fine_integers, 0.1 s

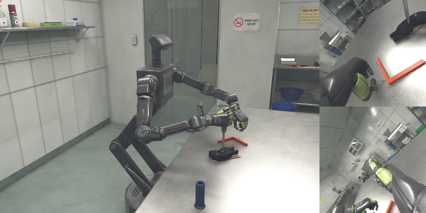R 535 -196 257, 27 96 3, 96 -27 6, 0, tips 65 95 80, 22 47 76, 5 45 76, -12 44 75, -29 47 75. L 585 27 60, 3 -2 -100, -73 68 -4, 4, tips 17 -34 106, 18 -61 108, 6 -44 74, -10 -40 66, -22 -39 60. Base. Camera 695 -1679 749, -35 89 -30, 93 36 -2
53541,-19573,25724,-13627,-10942,-14664,0,6531,9477,7976,2182,4715,7644,492,4524,7587,-1152,4371,7485,-2887,4728,7494,58454,2679,6008,-12498,28658,-507,373,1736,-3358,10638,1824,-6080,10791,581,-4382,7423,-993,-4034,6583,-2170,-3864,5982,0,0,0

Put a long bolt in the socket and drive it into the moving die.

53695,-19266,25776,-13678,-10988,-14629,0,6399,9537,7994,2197,4727,7387,494,4535,7379,-1171,4433,7195,-2888,4680,7329,58453,2693,6009,-12497,28656,-503,322,1788,-3334,10678,1817,-6072,10782,570,-4391,7442,-997,-4039,6557,-2156,-3861,5985,-2,4,1
